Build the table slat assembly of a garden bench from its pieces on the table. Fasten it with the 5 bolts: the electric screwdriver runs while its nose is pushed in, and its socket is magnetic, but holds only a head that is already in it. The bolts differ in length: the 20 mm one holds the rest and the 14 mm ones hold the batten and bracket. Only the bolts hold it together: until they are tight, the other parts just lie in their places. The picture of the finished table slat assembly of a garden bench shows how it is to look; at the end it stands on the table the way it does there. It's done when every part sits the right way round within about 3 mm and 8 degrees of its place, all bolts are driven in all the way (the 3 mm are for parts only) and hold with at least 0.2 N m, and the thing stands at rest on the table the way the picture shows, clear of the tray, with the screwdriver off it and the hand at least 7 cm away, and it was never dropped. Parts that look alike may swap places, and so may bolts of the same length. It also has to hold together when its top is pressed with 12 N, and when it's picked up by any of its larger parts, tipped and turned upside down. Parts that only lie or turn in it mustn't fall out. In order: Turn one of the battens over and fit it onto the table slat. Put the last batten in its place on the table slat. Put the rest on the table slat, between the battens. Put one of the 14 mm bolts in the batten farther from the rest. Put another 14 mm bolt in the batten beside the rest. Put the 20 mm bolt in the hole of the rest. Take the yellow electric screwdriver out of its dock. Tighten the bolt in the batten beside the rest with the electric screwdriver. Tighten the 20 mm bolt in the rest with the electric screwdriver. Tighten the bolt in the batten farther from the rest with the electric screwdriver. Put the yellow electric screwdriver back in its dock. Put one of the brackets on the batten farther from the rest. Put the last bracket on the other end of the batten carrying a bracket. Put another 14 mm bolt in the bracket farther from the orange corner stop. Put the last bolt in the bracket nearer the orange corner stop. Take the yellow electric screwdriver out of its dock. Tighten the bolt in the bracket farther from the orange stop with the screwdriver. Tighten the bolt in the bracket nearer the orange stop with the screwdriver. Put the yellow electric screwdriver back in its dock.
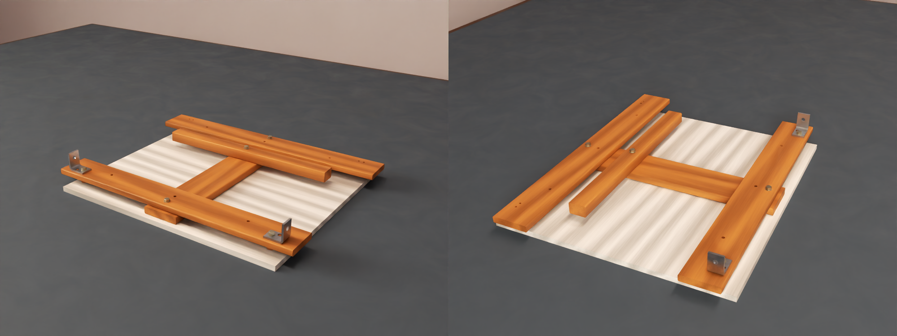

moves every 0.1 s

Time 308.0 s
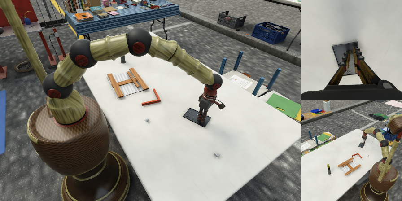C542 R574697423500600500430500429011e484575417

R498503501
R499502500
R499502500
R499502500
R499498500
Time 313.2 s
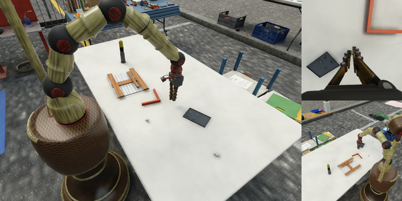C542 R533688463500600499470501595006e458550436

R476498521500532501500
R477498522500532500500
R477499521501532500500
R477499520501532500500
R476499520500532501500
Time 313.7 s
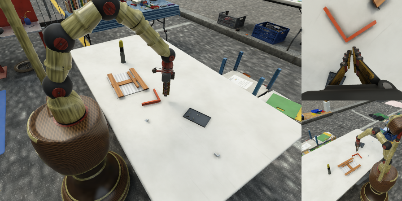C542 R521688474500600499528501596006e451547441

R477499521500531500500
R478498521501531500500
R478498520501531500500
R480500518501528501500
R483502516500524501500
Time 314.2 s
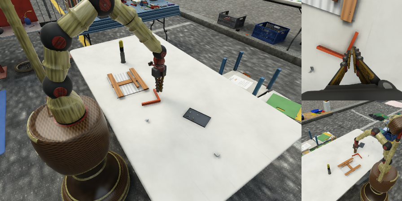C542 R510688485500600500574501567006e446545446

R488507511500517500500
R493510505501510500500
R497509501
R499504499
hold
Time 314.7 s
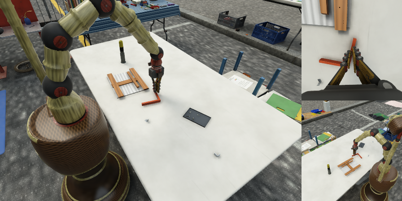C542 R506692488499600500584501554006e446547449

hold
hold
hold
R500499499
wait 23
R500499499500501500500
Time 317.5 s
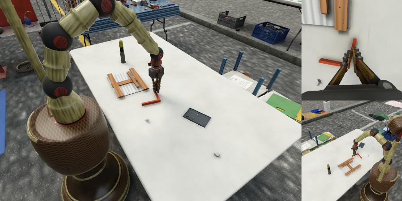C542 R506692488499600500584501554006e446547449

R501500499500502500500
R501501498500504500500
R502502498500505500500
R501503498
R501502499500502500500
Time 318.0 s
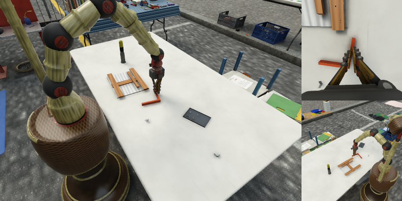C542 R507694488499600500587501549006e447548449

R500501499
R500500499
R499501499
R499498499
hold
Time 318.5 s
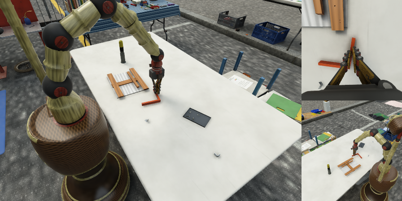C542 R507694488499600500588501548006e447549449

R500498499
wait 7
R500499499500500500506
hold
hold
hold
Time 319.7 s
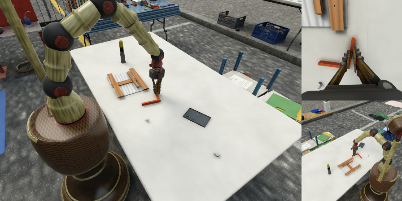C542 R507695488499600500588501548011e448549449

hold
hold
R499498498501499500500
R499498498502499501500
R500497498505498502500
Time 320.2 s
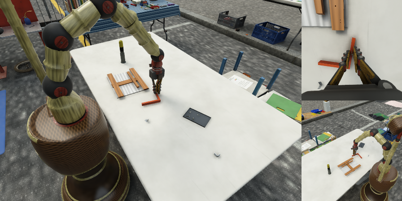C542 R507694488498600501587501549012e448548449

R500497498509496505500
R500496496514496508500
R501497496518497511500
R501497496521498512500
R502498496522499514500
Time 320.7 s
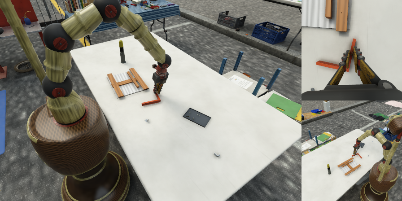C542 R508694487483595525584501554012e454550440

R501499496523500514500
R502499496524500515500
R501500496524500515500
R502500496524501515500
R501501497524501514500
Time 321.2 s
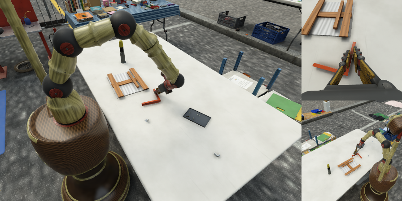C542 R509694485461570559584501554012e470565429

R501501497524500514500
R500501497523500514500
R500501497521500513500
R499501498518501511500
R498500499513500508500
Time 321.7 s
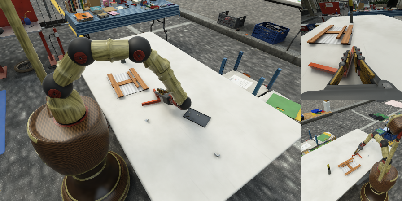C542 R510696483449533579584500554012e483587422

R498499499507500505500
hold
hold
hold
hold
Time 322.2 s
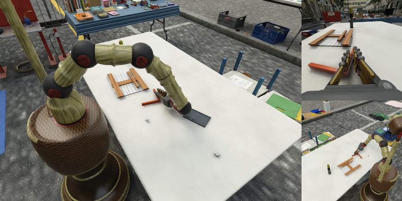C542 R510696483448526581584501554012e485591421

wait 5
R498499501
R498500501
R498501501
R498501501
R499501500
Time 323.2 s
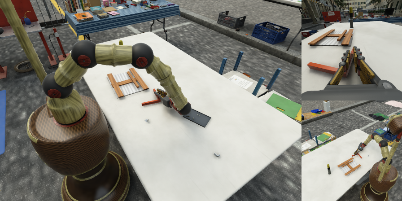C542 R510697483448526581584501554012e485592421

R499502500
R499498500
hold
hold
hold
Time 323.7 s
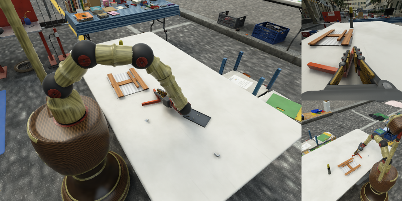C542 R510697483448526581584501554012e486592421

hold
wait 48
R500499500500500500488
hold
hold
hold
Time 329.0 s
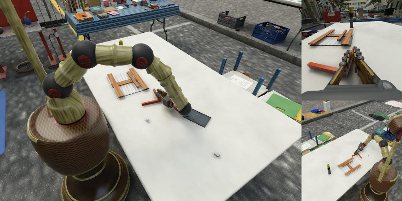C542 R510697483447526581584501554007e486592421

hold
hold
hold
hold
hold
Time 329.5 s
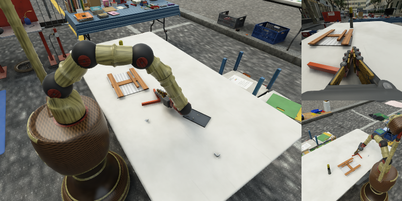C542 R510697483448526581584501554006e486592421

R498497501
R498494501
R492490502498500498500
R484487505494500496500
R470486509489500493500
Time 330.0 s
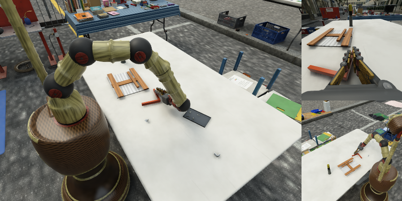C542 R509694485451533581585498552006e483586422

R453487513484499492500
R444491517480498490500
R451491517479499488500
R453492517479499488500
R453492518480499488500
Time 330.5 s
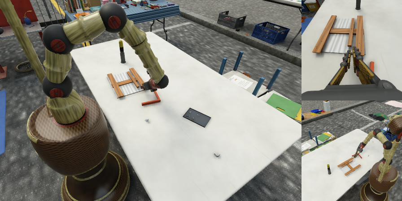C542 R482689493460567562584501554006e459556432

R452492518480499487500
R450492517479499488500
R450492517479500488500
R451493518480500488500
R453494518481499488500
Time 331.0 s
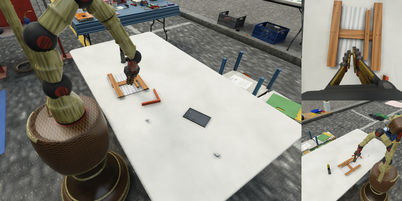C542 R456686503479592532584500554006e428536442

R456495517482499489500
R458495516483500490500
R459496514484500491500
R460497513485500491500
R461500512485500491500
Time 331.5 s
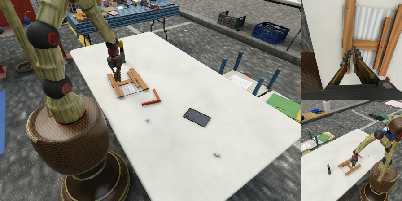C542 R434684511498600503584500555006e411530455

R464503512485501491500
R475508509490501494500
R488512505495500497500
R496511500
R499507498
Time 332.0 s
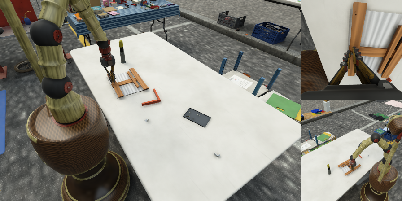C542 R425690515506599490584501555006e404534466

hold
hold
hold
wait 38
R500499499
R500500498
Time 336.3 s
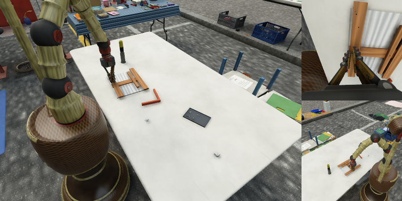C542 R425690515506599490584501554006e404534467

R501500497
R501501497
R501501498
R501502499
R500501499
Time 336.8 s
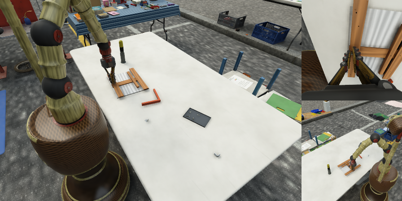C542 R426692515506599490584501554006e405535467

R500501498
R500498499
hold
hold
R499499498
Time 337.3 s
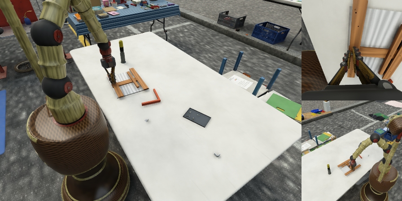C542 R426692515506599490584501554006e405535467

hold
hold
hold
hold
hold
R500498499
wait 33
R499499499
R499500498
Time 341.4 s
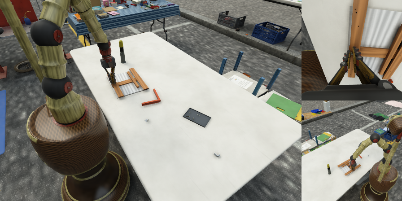C542 R425692515506599490584501554006e405535467

hold
R500500498
hold
R501500499
hold
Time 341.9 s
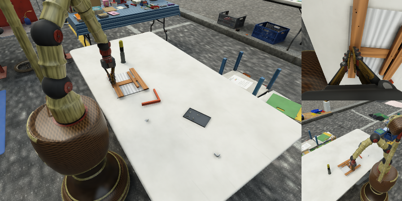C542 R425692515505599490584501554006e405536468

R500500499
hold
hold
R500499499
hold
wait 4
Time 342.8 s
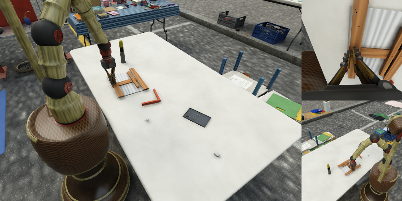C542 R425693515505599490584501554006e405536468

Re499505499
hold
hold
hold
R500499499500501500514
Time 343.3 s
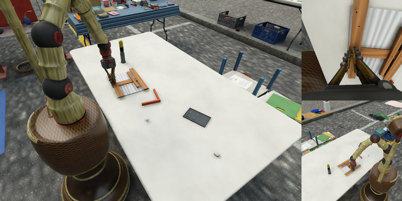C542 R426693515505599490584501554006e405537467

R500499499500501500505
hold
hold
hold
R499497499
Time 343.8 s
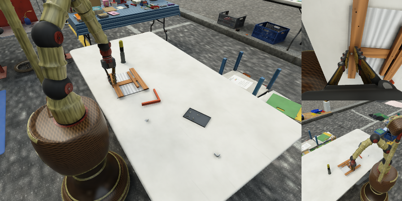C542 R426693515505599490584501554013e405537467

R499494499
R499489499
R499484499
R500483499
R500486499
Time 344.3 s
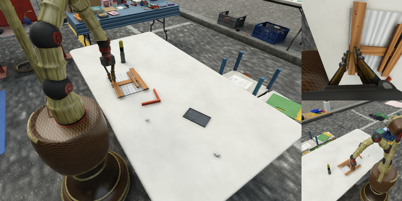C542 R425687515505599490584501554011e404534464

R500492499
R500496499
hold
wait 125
R502498497500500500513
R507498495500502500500
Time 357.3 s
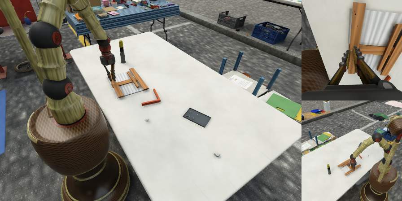C542 R426686515505599490584501554011e404533463

R516499490501505500500
R529499484501509500500
R539499478501513500500
R545499475501515500500
R546499473501515500500
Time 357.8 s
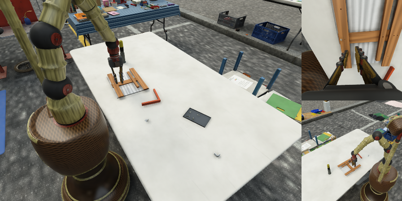C542 R442686506503600491593501538024e412533458

R547499473501515500500
R547499474500516499500
R548500475500516499500
R548499475501515499500
R547499474501515499500
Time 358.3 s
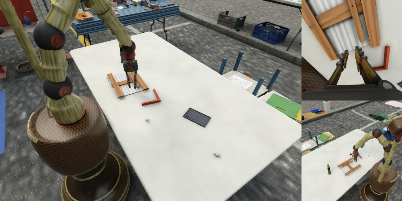C542 R467687494499600492599502511024e425534452

R546498473501516499500
R546499472500516499500
R548499473500515499500
R549499473501515499500
R549499473501515498500
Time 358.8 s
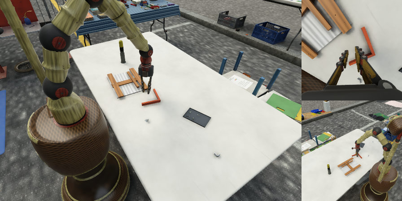C542 R492687480497600495598502483024e438538446

R548498474501516498500
R547498474500516498500
R547499473500515499500
R547499473501515499500
R547499473501516498500
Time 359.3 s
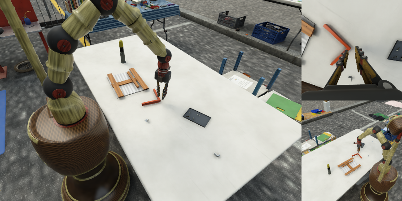C542 R517687467497600497590502456024e452543439

R547499472500516498500
R546499472500515498500
R546499474501515498500
R546499474501515498500
R545500474500515498500
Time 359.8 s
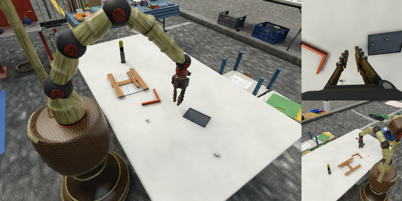C542 R542687453498600500574501432024e465552432

R544499475500515498500
R539501478500514499500
R530505483500510498500
R518509489500507498500
R507508496
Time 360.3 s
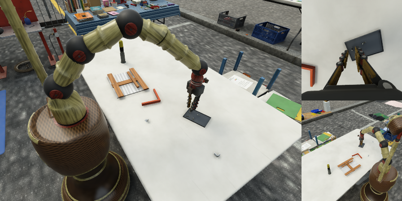C542 R560690443499600501558501418024e475561427

R501504500
R499501501
hold
hold
hold
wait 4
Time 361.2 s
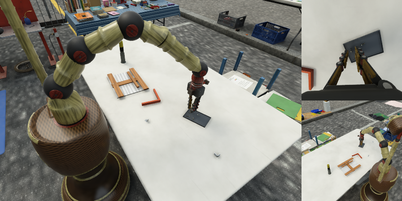C542 R561692443500600500557500418024e476562427

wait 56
R499498500500500500476
R499500500
R498501500500499500500
R498503500
R498503501500499500500
R498503501500499500500
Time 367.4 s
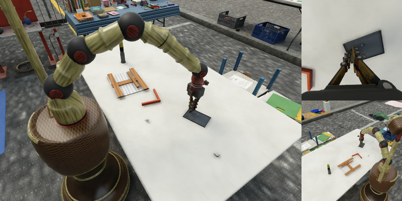C542 R561694443500600500558500418001e477563427

R498503501500498500500
R497504500
R497504500500499500500
R498503500
R499503501500499499500
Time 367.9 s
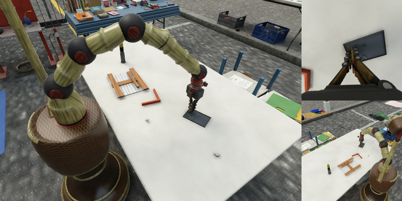C542 R560696443500600500560501420000e477565428

R499503501
R498502500
R498501500
R499498500
hold
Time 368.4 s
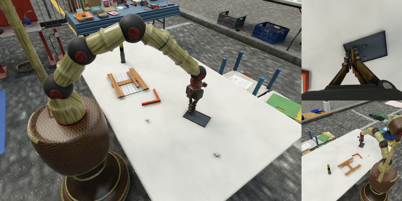C542 R560698443500600501560500420000e477565428

hold
hold
hold
hold
hold
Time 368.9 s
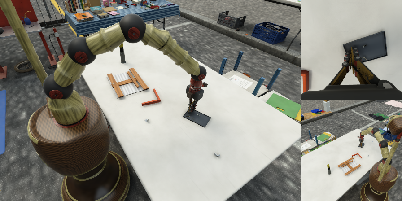C542 R560698443500600501560500420000e478565428

R498499500
hold
R499499500
R501499499
R501499498
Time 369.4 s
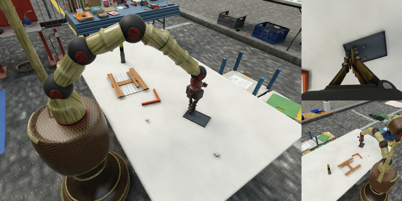C542 R561698443500600500560500420000e478565428

R501499498
R501499498
R501499499
R501499499
R501499498500500500500
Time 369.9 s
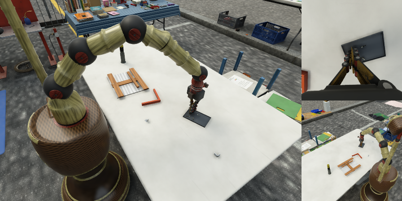C542 R562698442500600500560500420000e478566427

R502499498
R501498498
R500495499
R498490500500500500528
R497483502
